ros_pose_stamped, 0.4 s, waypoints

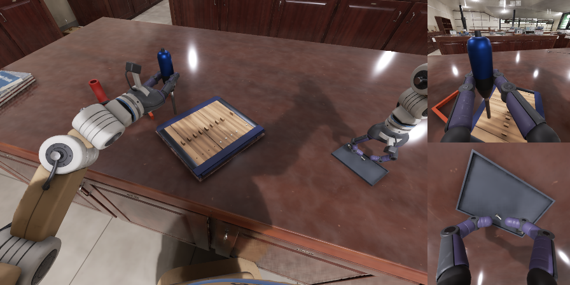R 404 -575 15, -1 0 -100, 65 76 0, 20, tips 0 -18 130, 0 18 131. L 574 23 265, 78 -62 -8, -61 -79 5, 24, tips 0 -7 151, 0 -48 156. Base. Head -8 50. Camera 103 -13 547, 63 -9 -77, -14 -99 0
right_pose: {position: {x: 0.4037, y: -0.5751, z: 0.0146}, orientation: {x: -0.349, y: -0.937, z: 0.000, w: 0.003}}
right_gripper: {position: 0.0196}
right_thumb: {thumb_x: 0.0000, thumb_y: -0.0182, thumb_z: 0.1297}
right_index: {index_x: 0.0000, index_y: 0.0180, index_z: 0.1305}
left_pose: {position: {x: 0.5738, y: 0.0233, z: 0.2649}, orientation: {x: 0.700, y: -0.223, z: 0.636, w: 0.238}}
left_gripper: {position: 0.0240}
left_thumb: {thumb_x: 0.0000, thumb_y: -0.0073, thumb_z: 0.1506}
left_index: {index_x: 0.0000, index_y: -0.0480, index_z: 0.1559}
base: {forward: 0.0000, left: 0.0000, turn_left: 0.000}
head: {pan: -0.141, tilt: 0.874}

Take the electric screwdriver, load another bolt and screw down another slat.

right_pose: {position: {x: 0.4035, y: -0.5762, z: 0.0119}, orientation: {x: -0.357, y: -0.934, z: 0.003, w: -0.001}}
right_gripper: {position: 0.0200}
right_thumb: {thumb_x: 0.0000, thumb_y: -0.0184, thumb_z: 0.1297}
right_index: {index_x: 0.0000, index_y: 0.0177, index_z: 0.1299}
left_pose: {position: {x: 0.5739, y: 0.0232, z: 0.2653}, orientation: {x: 0.699, y: -0.223, z: 0.636, w: 0.237}}
left_gripper: {position: 0.0092}
left_thumb: {thumb_x: 0.0010, thumb_y: -0.0613, thumb_z: 0.1001}
left_index: {index_x: -0.0010, index_y: 0.0260, index_z: 0.1389}
head: {pan: -0.140, tilt: 0.874}
